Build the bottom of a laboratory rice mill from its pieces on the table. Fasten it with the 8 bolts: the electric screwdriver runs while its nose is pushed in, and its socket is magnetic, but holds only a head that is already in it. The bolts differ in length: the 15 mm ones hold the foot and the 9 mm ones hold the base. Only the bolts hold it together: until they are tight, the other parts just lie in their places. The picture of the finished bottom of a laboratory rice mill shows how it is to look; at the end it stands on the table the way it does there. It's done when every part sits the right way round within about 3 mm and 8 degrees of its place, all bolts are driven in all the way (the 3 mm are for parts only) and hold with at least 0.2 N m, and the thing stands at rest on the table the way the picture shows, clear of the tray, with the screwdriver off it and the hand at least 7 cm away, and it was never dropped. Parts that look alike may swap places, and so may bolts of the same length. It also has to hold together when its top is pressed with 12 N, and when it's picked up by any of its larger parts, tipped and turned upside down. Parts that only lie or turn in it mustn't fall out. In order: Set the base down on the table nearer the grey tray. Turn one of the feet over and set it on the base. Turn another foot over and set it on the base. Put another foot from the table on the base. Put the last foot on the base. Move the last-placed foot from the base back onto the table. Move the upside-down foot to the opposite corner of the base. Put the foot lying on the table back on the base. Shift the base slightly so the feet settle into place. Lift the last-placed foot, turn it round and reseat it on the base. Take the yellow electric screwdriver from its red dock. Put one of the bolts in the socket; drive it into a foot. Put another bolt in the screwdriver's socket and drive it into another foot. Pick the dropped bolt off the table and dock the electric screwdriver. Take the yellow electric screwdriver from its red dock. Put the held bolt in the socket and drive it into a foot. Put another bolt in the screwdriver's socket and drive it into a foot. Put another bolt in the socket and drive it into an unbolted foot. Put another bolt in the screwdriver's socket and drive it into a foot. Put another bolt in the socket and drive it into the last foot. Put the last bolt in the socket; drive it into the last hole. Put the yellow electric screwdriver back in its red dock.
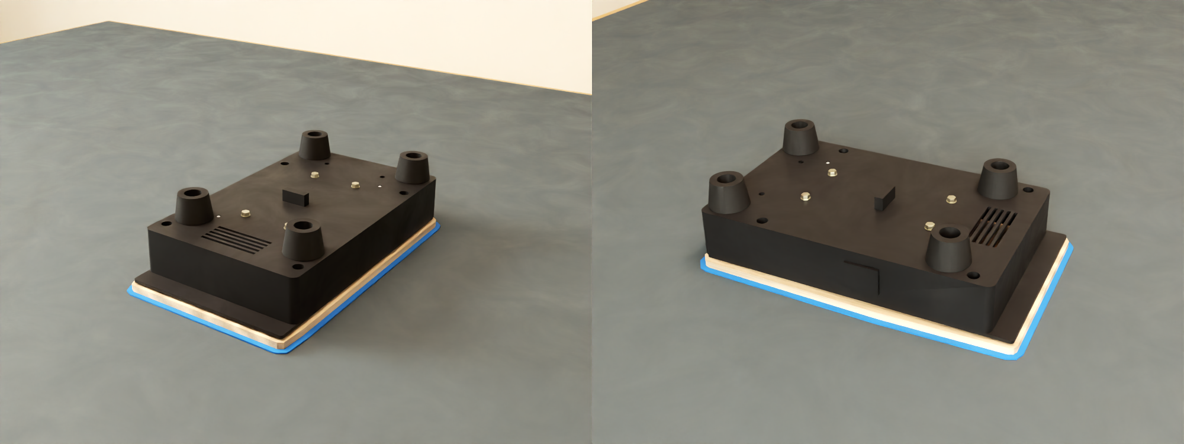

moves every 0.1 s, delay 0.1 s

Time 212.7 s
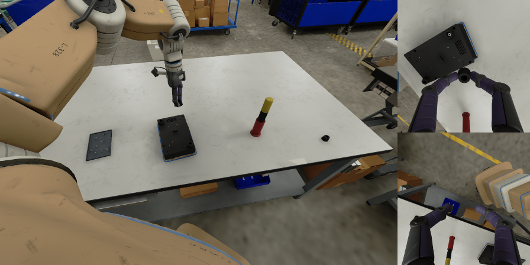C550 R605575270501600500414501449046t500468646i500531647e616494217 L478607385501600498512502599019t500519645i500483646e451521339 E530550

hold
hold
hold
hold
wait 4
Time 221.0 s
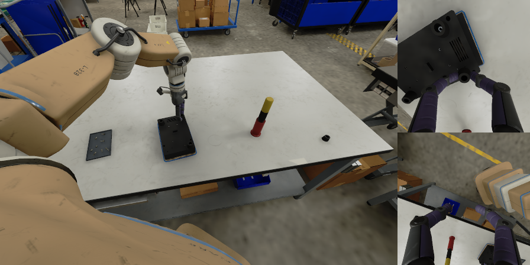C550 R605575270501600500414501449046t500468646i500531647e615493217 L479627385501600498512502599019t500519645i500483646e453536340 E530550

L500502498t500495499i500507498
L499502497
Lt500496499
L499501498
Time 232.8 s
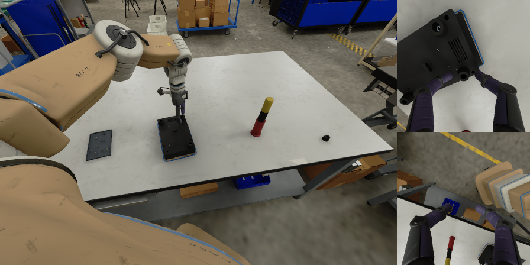C550 R605575270501600500414501449046t500468646i500531647e615493217 L479627385501600498512502599044t500530646i500470646e454537340 E530550

L499472495
L500470489499500501500
L499468482
L499467473500499500500
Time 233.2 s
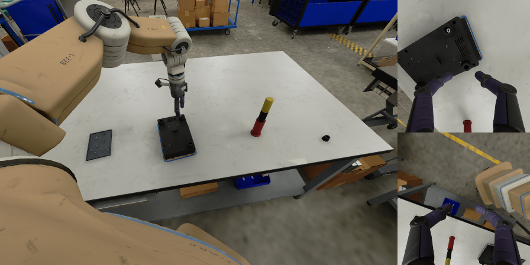C550 R605575270501600500414501449046t500468646i500531647e615493217 L479615382501600498512502599044t500530646i500470646e450529340 E530550

L499466467500499500500
L499465465500499501500e480473495
L500465465499499501500e486470492
L499466466499498500500e489470490
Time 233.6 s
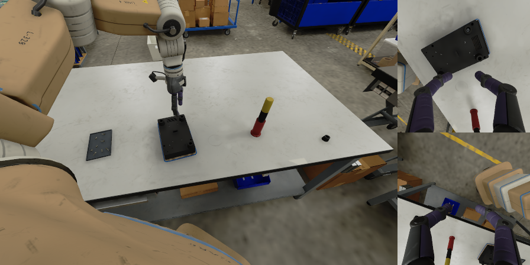C550 R606575270501600500414501449046t500468646i500531647e615494217 L479601370500600500511500599044t500530646i500470646e438518339 E530550

L499465466e490469488
L499464465499498501500e493468486
L500465464e495470485
L501468466
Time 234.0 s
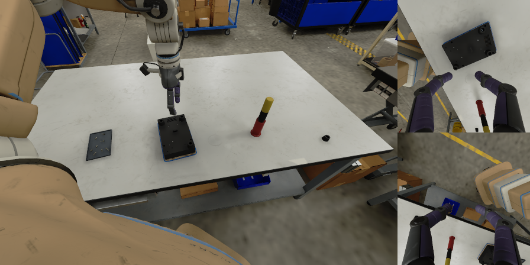C550 R606575270501600500414501449046t500468646i500531647e615493217 L479586355500600500508500600044t500530646i500470646e432504334 E530550

L501472471498499500500e498478487
L500478478
L499486486499499501500
L499494493
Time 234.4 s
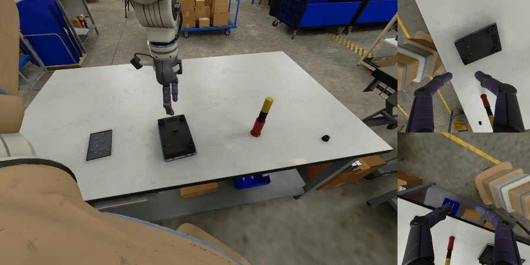C550 R606575270501600500414501449046t500468646i500531647e615494217 L479576345500600500507500600044t500530646i500470646e429494329 E530550

hold
hold
hold
B500500501
B501499509
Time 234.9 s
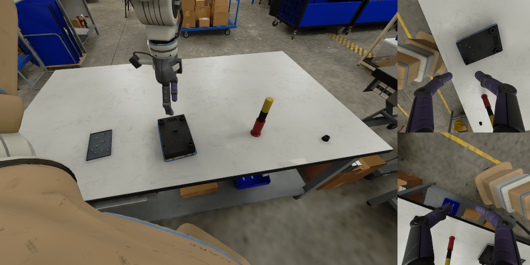C550 R606575270501600500414501449046t500468646i500531647e615494217 L479575344499600499507501600044t500530646i500470646e429493328 E530550

L500499499 B503497525
B506495541
B508493553
B509492562
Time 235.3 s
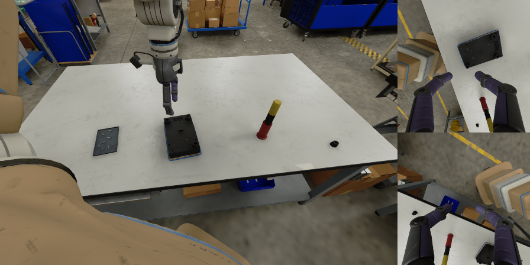C550 R606575270501600501414501449046t500468646i500531647e616494218 L480576344499600499507501600044t500530646i500470646e430494328 E530550

B509492566
B508492563
B507493555
B506495543
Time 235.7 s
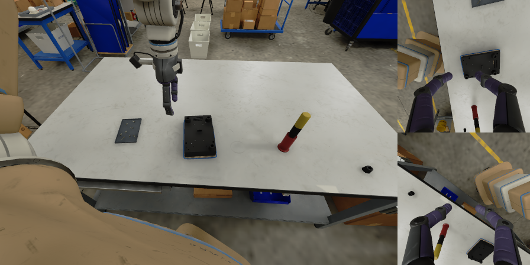C550 R606575270501600500414501449046t500468646i500531647e615494217 L479576344499600499507501600044t500530646i500470646e429494328 E530550

B504497525
B502498513
B503498515
B506496529
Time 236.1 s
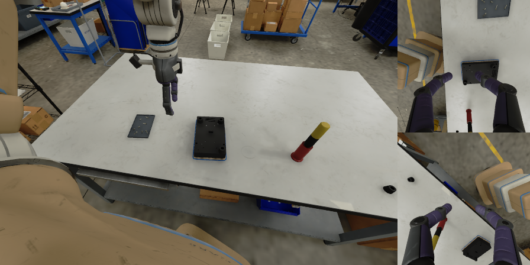C550 R605575270501600500414501449046t500468646i500531647e615494217 L479576344500600499507501600044t500530646i500470646e429494328 E530550

B510494545
B514493557
B516492564
B515491566
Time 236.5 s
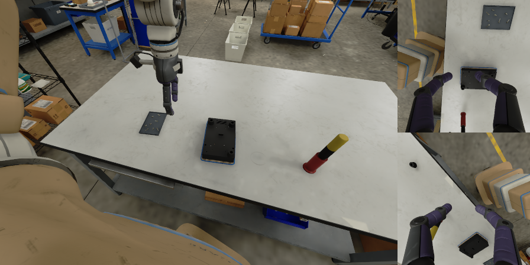C550 R606575270501600500414501449046t500468646i500531647e615494218 L480576344499600499507501600044t500530646i500470646e430494329 E530550

B514492562
B512494552
B509495538
B505497522
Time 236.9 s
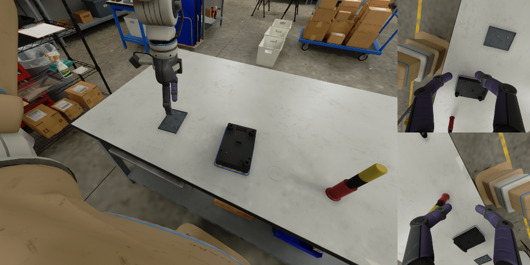C550 R605575270501600500414501449046t500468646i500531647e615494217 L479575344499600499507501600044t500530646i500470646e429493328 E530550

hold
hold
hold
hold
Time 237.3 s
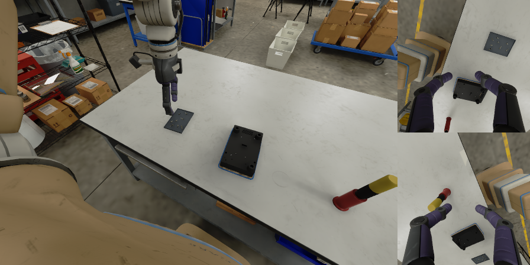C550 R605575270501600500414501449046t500468646i500531647e615494217 L479575344500600499507501600044t500530646i500470646e429493328 E530550

hold
hold
hold
hold
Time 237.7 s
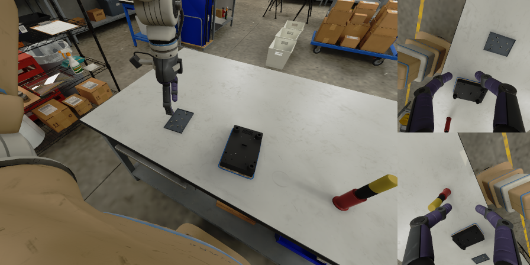C550 R606575270501600500414501449046t500468646i500531647e615494217 L479576344499600499507501600044t500530646i500470646e429494328 E530550

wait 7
E499500
E486500
E459500
E424500
E395500
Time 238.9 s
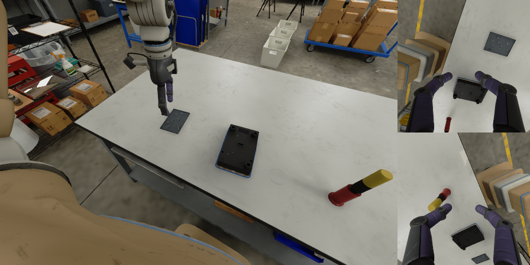C550 R603575276501600500417501444046t500468646i500531647e616494224 L473576343499600499501501600044t500530646i500470646e424494324 E527550

E378500
E378500
E395500
E428500
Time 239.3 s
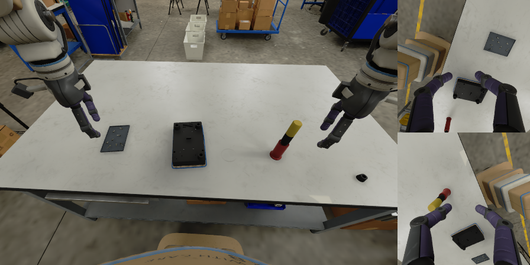C550 R571575320501600501452501412046t500468646i500531647e607494279 L425576319500600499455501589044t500530646i500470646e390494280 E499550

hold
hold
hold
hold
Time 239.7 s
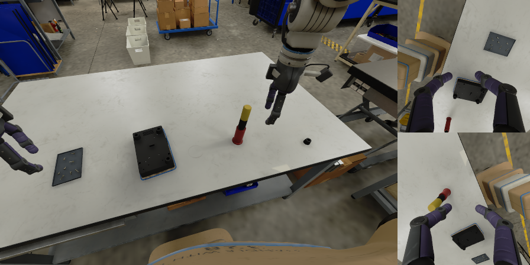C550 R548575335500600501475501403046t500468646i500531647e592494304 L406576299500600499435501576044t500530646i500470646e382494252 E485550

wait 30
Ri500501500
R505502500500502500500
R511506502500504500500t500499500
R520512505500508500500
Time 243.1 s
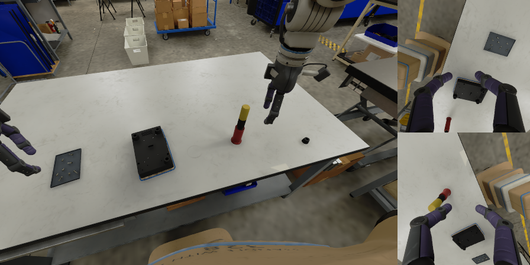C550 R548576335501600501475501403047t500468646i500531647e592494305 L406576298500600499434501575044t500530646i500470646e382494251 E485550

R529517509500512500500t500499500i500501500
R535521511500515500500
R538523512501516500500
R537522513501515500500
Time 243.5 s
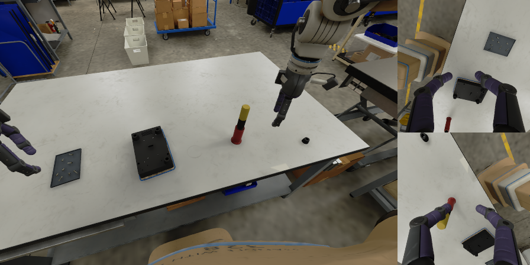C550 R559583339500600500459500409048t500467646i500532647e599500305 L406576298500600499434501575044t500530646i500470646e382494251 E485550

R537522513500515500500
R537523512501516499500e512515499
R539524512501516499500
R538523512501515500500
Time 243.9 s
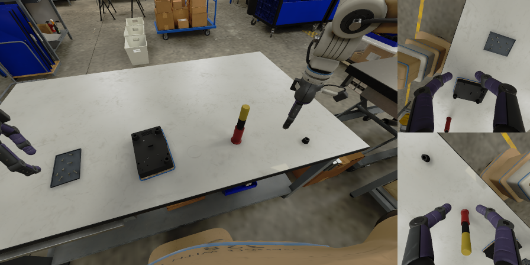C550 R576594345500600500439500421049t500467646i500532647e607508304 L406575298500600499434501575044t500530646i500470646e382493251 E485550

R537522512501515500500
R538521512501516499500e508520502
R538522511501516499500
R537522511501516499500e504522504
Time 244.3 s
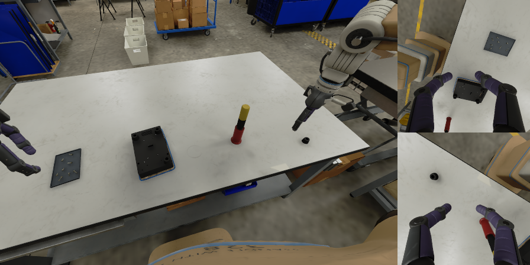C550 R592604350500600500422500437049t500467646i500532647e612516303 L406575298500600499434501575044t500530646i500470646e382494251 E485550

R538523511501516499500
R537523511501515500500e497522507
R534522511501515500500
R529521509501513499500e490523511
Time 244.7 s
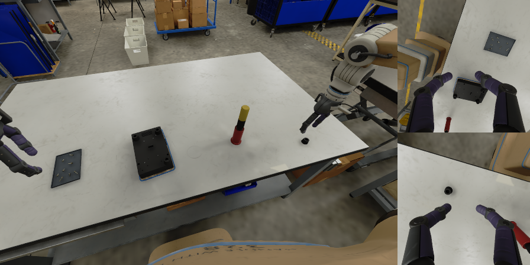C550 R609616355500600500410500457049t500467646i500532647e613526305 L406576298500600499434501575044t500530646i500470646e381494252 E485550

R523522508501511499500 Le502501502
R514523505501507500500
R506522502
R501516501
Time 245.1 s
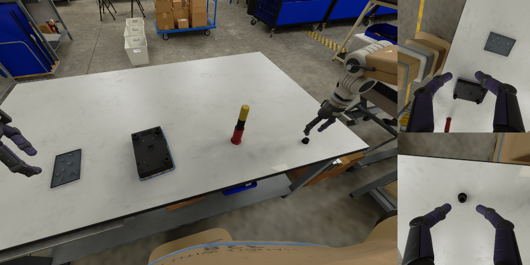C550 R620626359500600500404500472049t500467646i500532647e609535309 L406576298500600499434501575044t500530646i500470646e381494251 E485550

R499511499
R498505499
hold
hold
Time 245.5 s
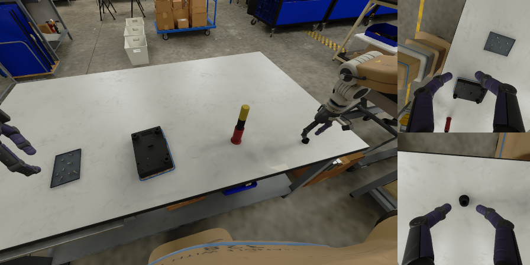C550 R620632359500600500404501472049t500467646i500532647e607539310 L406576298500600499434501575044t500530646i500470646e381494251 E485550

hold
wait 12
R499499498
R499502498
R499505498t500501500i500499500
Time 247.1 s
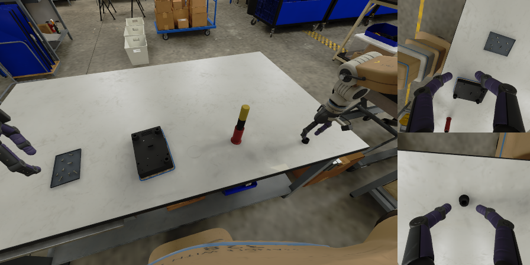C550 R620632360501600500404501472049t500467646i500532647e608539310 L406576298500600499434501575044t500530646i500470646e382494251 E485550

R499507498
R498509498t500502499i500496499
R499509498t500506499i500491498
R499508499500501499500t500508499i500488498
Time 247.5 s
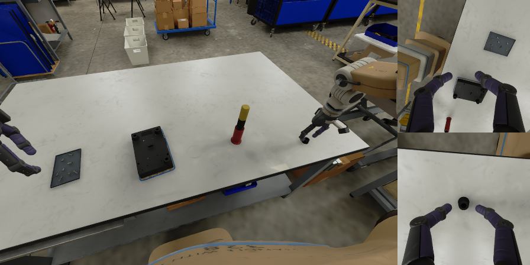C550 R620636359500600500404500472044t500469646i500530646e606542311 L406576298500600499434501575044t500530646i500470646e382494251 E485550

R499506499t500508498i500488497
R499505498500500500500t500497501i500505501
R499504497i500508502
hold
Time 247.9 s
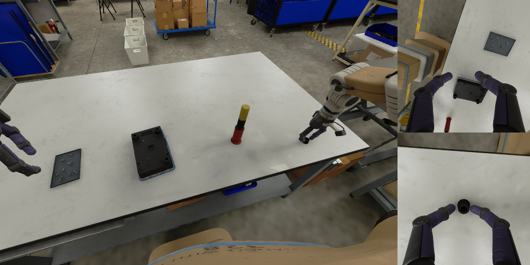C550 R620640359501600500404501473033t500473645i500523645e605544311 L406576298500600499434501575044t500530646i500470646e382494251 E485550

hold
hold
Rt500505500i500495500
hold
Rt500505500i500495500
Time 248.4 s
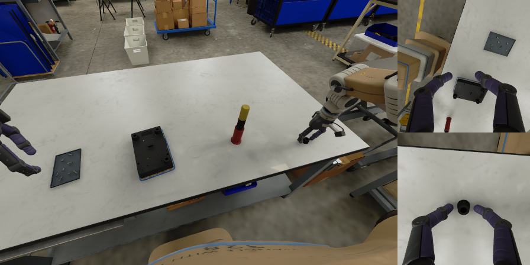C550 R620640359501600500404501473037t500473646i500526647e604545311 L406576298500600499434501575044t500530646i500470646e382494251 E485550

Rt500505500i500495500
Rt500505500i500495500
Rt500505500i500495500
Rt500505500i500495500
